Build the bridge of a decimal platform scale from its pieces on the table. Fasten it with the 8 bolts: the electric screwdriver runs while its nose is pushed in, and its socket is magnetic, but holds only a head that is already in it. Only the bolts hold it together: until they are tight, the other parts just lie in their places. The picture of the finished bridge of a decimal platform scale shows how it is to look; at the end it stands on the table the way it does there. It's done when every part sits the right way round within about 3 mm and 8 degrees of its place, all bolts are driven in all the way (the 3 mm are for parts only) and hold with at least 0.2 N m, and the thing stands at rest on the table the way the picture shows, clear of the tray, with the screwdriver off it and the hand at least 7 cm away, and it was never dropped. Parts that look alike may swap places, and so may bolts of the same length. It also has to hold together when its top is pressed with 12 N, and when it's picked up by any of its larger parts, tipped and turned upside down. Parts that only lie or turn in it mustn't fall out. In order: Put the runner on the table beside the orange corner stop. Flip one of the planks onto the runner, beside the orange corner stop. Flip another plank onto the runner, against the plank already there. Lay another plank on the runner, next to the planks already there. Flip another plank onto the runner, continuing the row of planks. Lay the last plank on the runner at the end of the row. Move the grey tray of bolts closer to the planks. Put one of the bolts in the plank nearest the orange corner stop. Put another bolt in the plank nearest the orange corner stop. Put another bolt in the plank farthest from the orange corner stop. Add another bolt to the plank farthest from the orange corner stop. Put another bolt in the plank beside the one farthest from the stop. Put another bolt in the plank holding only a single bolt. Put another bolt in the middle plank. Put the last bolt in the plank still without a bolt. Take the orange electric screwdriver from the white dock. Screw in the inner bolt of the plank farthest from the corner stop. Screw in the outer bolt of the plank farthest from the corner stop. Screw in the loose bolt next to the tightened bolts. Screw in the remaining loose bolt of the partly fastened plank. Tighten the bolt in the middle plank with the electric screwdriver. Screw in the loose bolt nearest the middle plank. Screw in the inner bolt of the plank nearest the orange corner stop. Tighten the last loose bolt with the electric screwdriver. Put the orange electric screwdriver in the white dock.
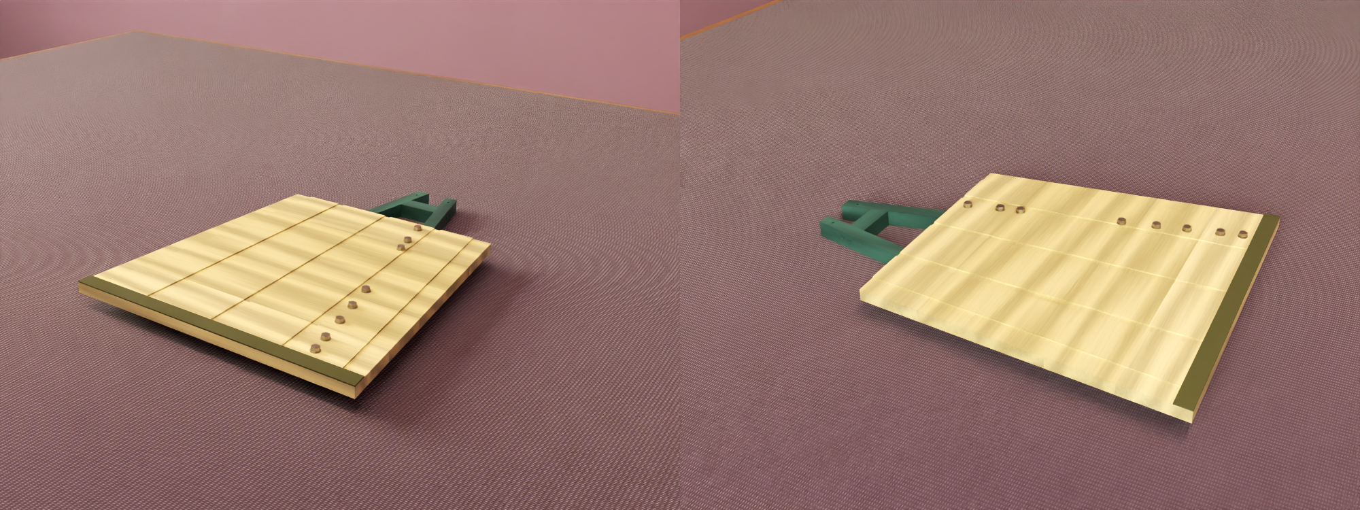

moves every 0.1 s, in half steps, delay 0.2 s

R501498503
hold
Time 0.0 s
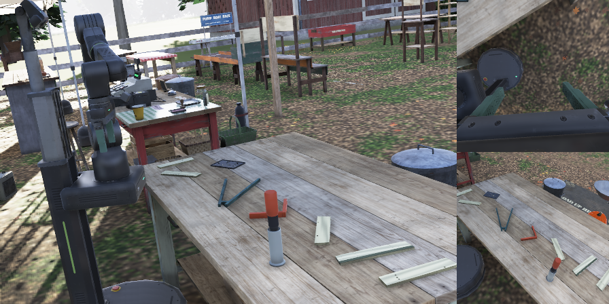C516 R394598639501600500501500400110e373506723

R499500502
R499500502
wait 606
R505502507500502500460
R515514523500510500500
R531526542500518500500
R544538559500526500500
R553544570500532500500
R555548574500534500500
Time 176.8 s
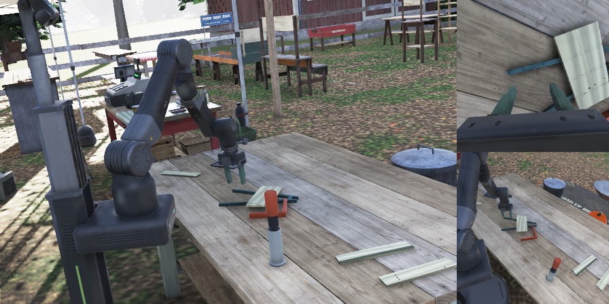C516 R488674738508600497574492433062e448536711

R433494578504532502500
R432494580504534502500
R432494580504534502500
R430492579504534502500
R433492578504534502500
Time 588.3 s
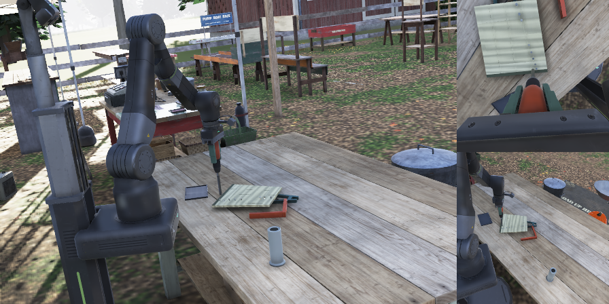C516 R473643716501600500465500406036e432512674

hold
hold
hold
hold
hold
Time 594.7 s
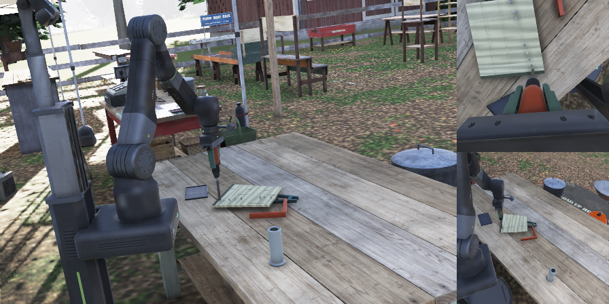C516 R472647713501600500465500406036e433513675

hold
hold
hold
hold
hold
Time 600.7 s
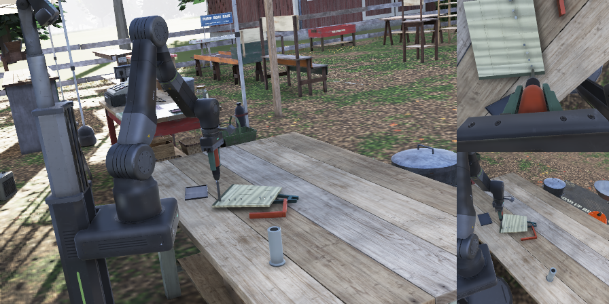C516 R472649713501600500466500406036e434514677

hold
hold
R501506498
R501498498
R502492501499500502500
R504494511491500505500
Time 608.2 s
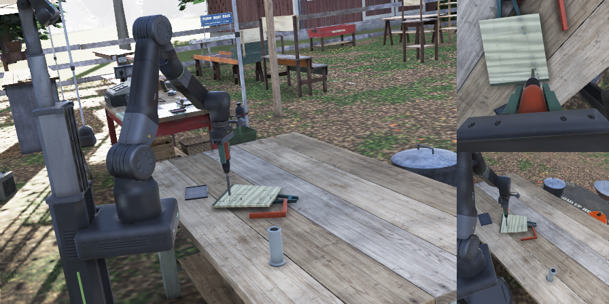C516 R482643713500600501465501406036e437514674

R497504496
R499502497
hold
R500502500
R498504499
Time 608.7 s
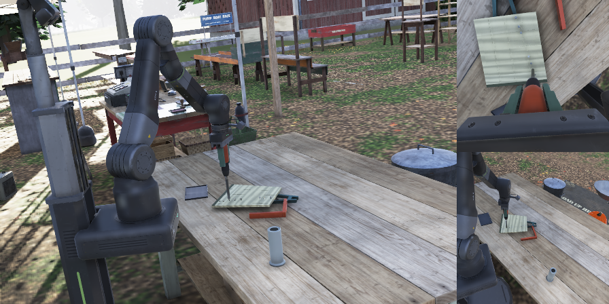C516 R481646711500600500465500406036e438514674

R498506499
R498506499
hold
R501504498
hold
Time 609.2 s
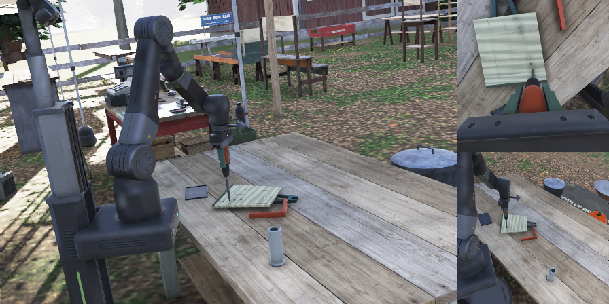C516 R481646711500600500465501406036e438514675

hold
hold
hold
hold
hold
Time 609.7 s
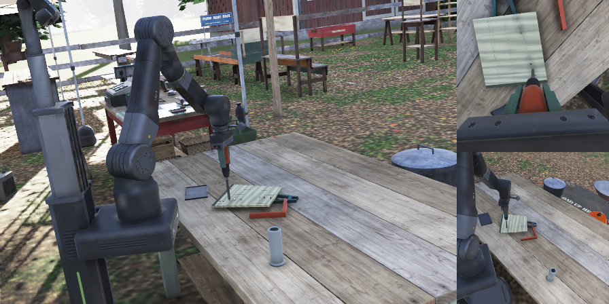C516 R481647711500600500465500406036e438514675

hold
hold
hold
hold
hold
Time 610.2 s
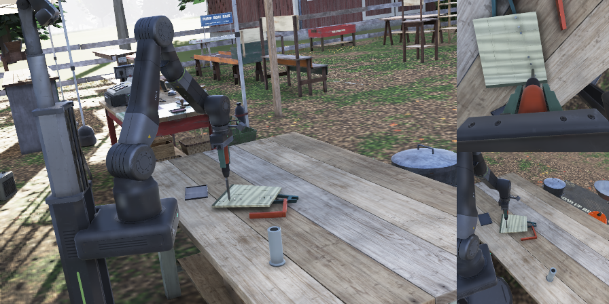C516 R481647711500600500465500406036e438514675

hold
hold
R498504499
R498508499
R499510497
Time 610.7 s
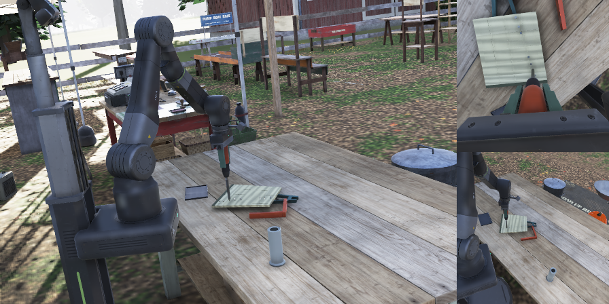C516 R481647711500600500465500406036e438514675

R499510497
R499510497
R500510500
hold
hold
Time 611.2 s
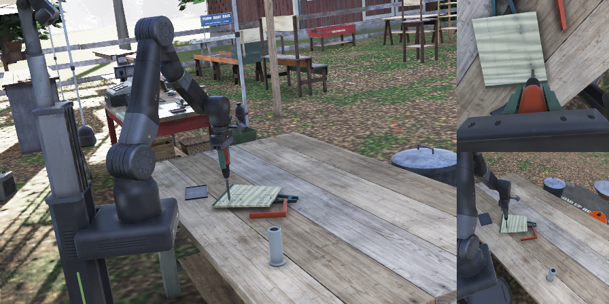C516 R481647711500600500465501406036e439515676

R498510499
hold
hold
hold
hold
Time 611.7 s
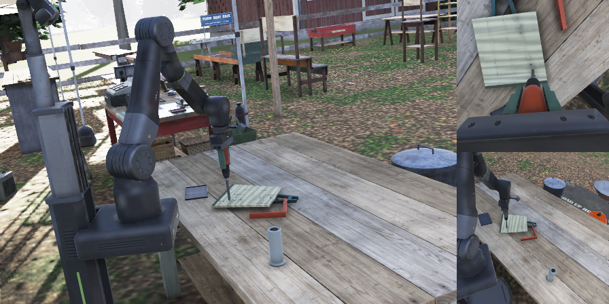C516 R481648711500600500465500406036e439515676

hold
R498510499
hold
hold
hold
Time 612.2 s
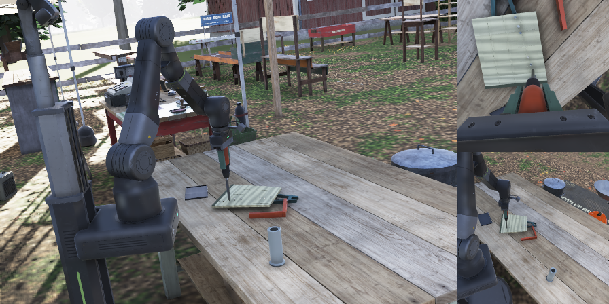C516 R481648711500600500465500406036e439515676

hold
R500510500
hold
hold
hold
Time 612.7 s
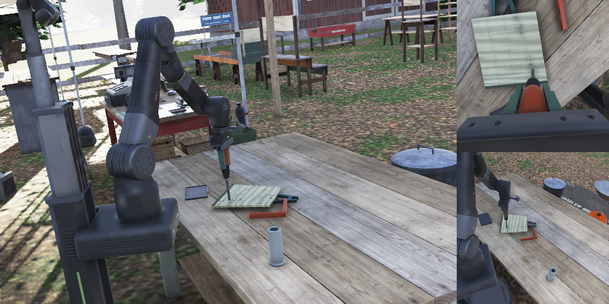C516 R481648711500600500465500406036e439515676

hold
hold
hold
hold
R498508499
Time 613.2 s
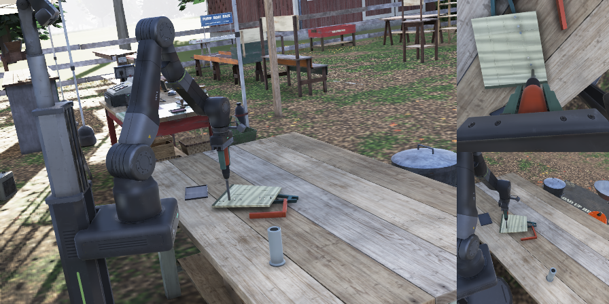C516 R481648711500600500465500406036e439515676

hold
R501508498
R501508498
hold
R498508499
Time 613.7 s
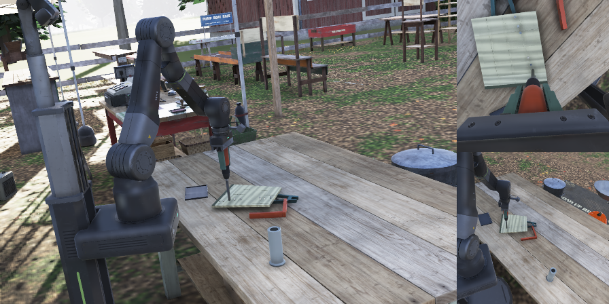C516 R481648711500600500466500406036e439515677

hold
hold
R498508499
hold
R498508499
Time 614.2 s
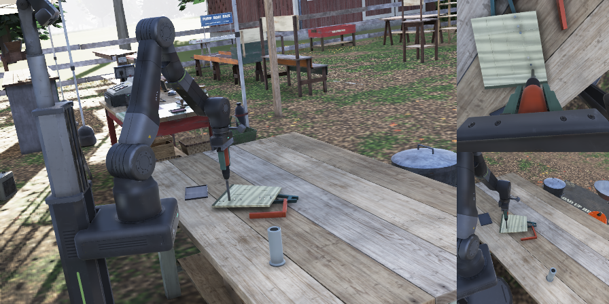C516 R481649711500600500465500406036e439515677

hold
hold
hold
hold
R500508500
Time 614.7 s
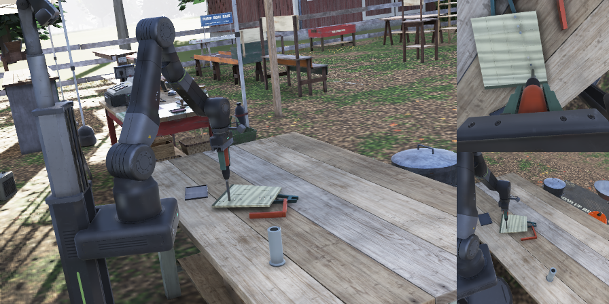C516 R481649711500600500466500406036e439515677

hold
hold
R498510499
hold
hold
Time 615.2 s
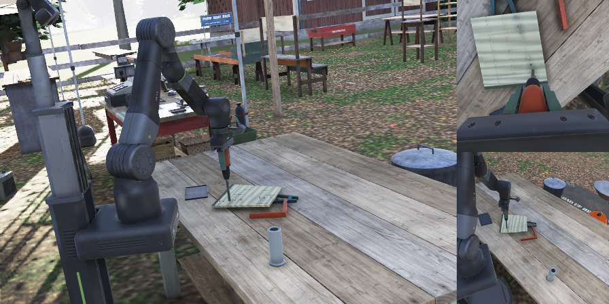C516 R481649711500600500466500406036e439516677

hold
hold
hold
hold
hold
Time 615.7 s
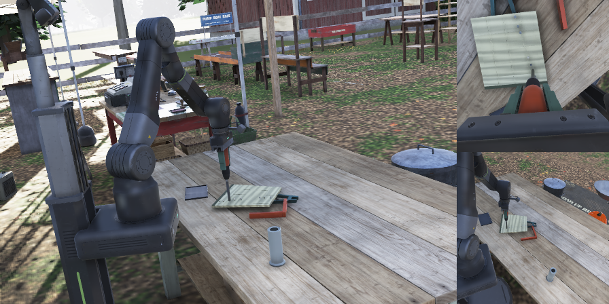C516 R481649711500600500465500406036e439515677

hold
hold
hold
hold
R501506498
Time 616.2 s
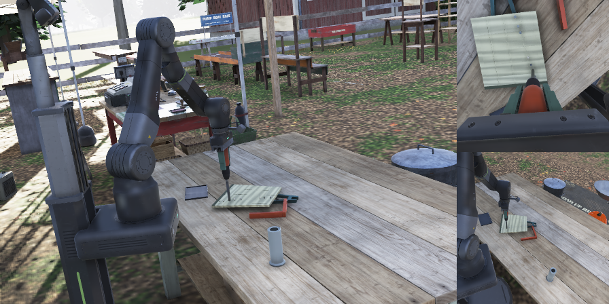C516 R481649711500600500465500406036e439515677

R501496498
R503492504497500501500
R504494511492500503500
R506498519486500506500
R507498521484500506500
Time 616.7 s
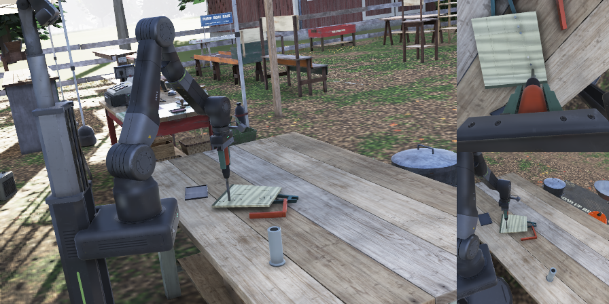C516 R481648711500600499465499406036e439515676

R506500523482500505500
R506500523484500506500
R507502521483500507500
R507504521483500507500
R506506523481500506500
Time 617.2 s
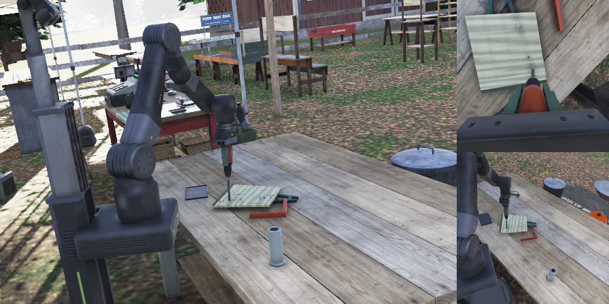C516 R484648717493598482466481408036e443521686

R506508523481500506500
R506506523481500506500
R506500521484500506500
R506492516492500503500
R505480509
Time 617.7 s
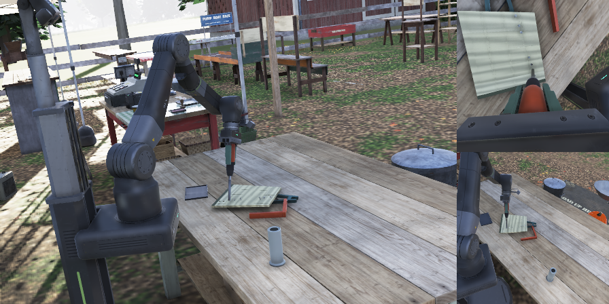C516 R486650724486592464468461414036e448532698

R503472499508500497500
R502472483520500492500
R502474468529500490500
R500478460534500490500
R500484460532500489500
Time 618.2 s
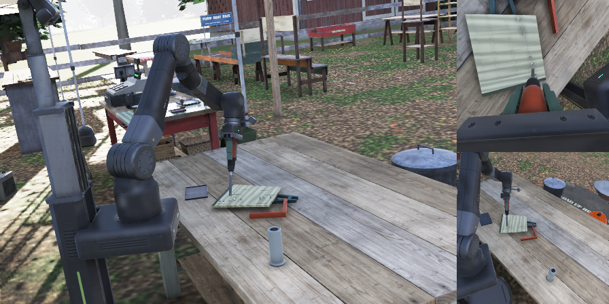C516 R487646725488593466468464412036e447529695

R500490460530498488500
R501492465528500489500
R500492473521500493500
R500494482513500495500
hold
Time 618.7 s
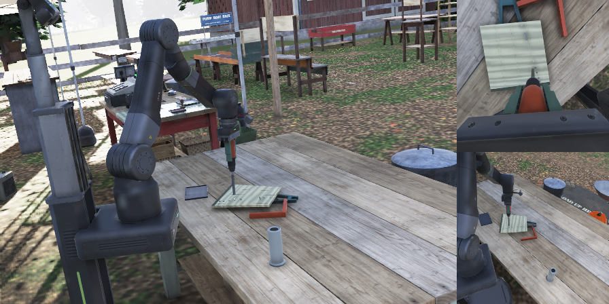C516 R488643715498600495466495406036e441516677

hold
hold
hold
hold
hold
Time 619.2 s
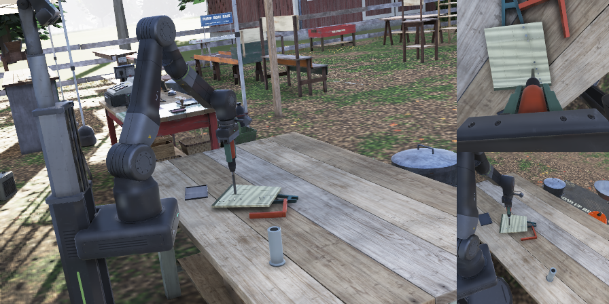C516 R488642713500600501466501406036e440514674

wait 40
R496500494
R494506486
R493510483
R495510487
R495508491
R498504495
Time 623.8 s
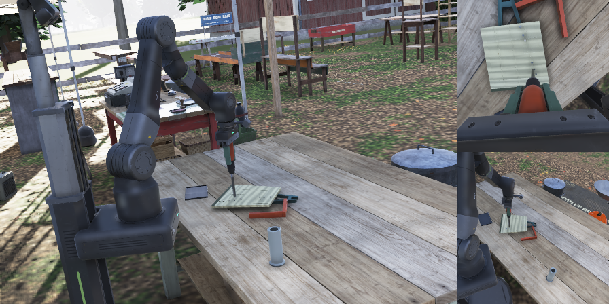C516 R487644711500600501466501406036e440514674

R499500497
R499500497
R499502497
R499502497
R498502499
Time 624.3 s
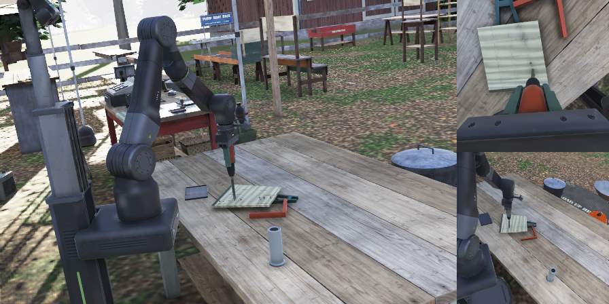C516 R486646710500600501466501406036e441515674

R498502499
hold
hold
R499502497
hold
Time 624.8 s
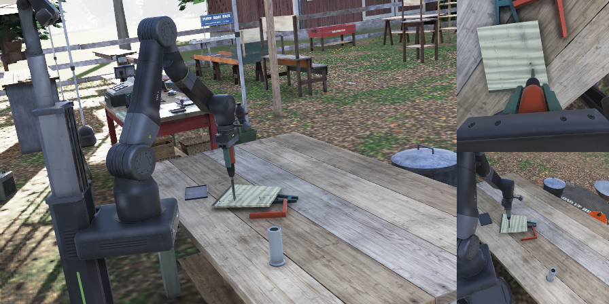C516 R486646710500600501466501406036e441515675

hold
hold
hold
hold
hold
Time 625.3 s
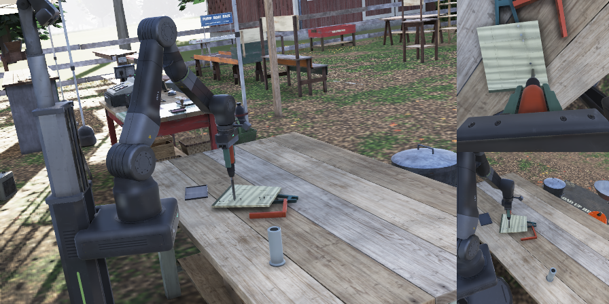C516 R486646710500600501466501406036e441515675

hold
hold
hold
hold
hold
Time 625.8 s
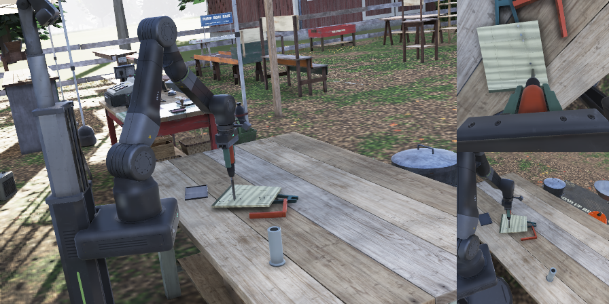C516 R486646710500600501466501406036e441515675

hold
R499506497
R499512497
R499512497
R499510497
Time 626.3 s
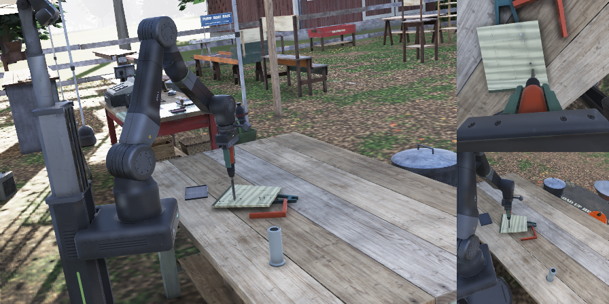C516 R486647710500600501466501406036e441515675

R499510497
hold
hold
R498510499
hold
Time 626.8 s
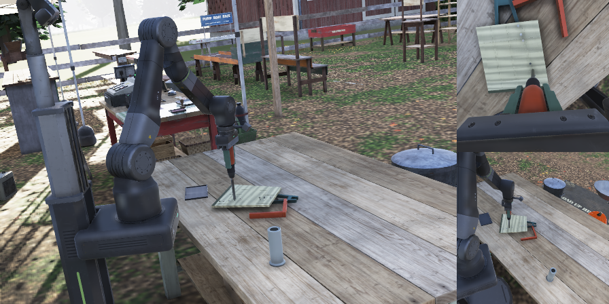C516 R486647710500600501466501406036e442516676

hold
hold
R499510497
hold
R501510498
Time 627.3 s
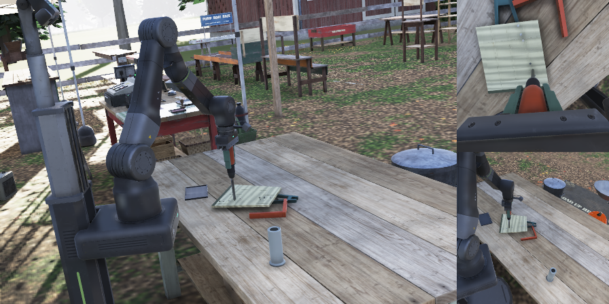C516 R486648710500600501466501406036e442516676

hold
hold
hold
hold
hold
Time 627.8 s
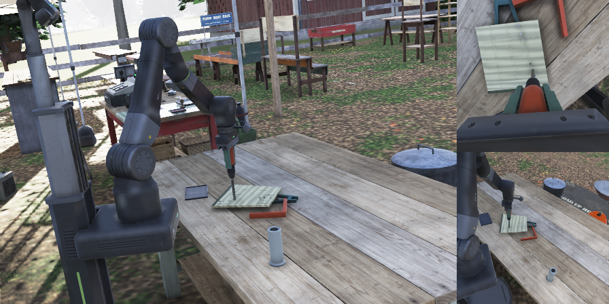C516 R486648710500600501466501406036e442516676

hold
R499510497
hold
hold
hold
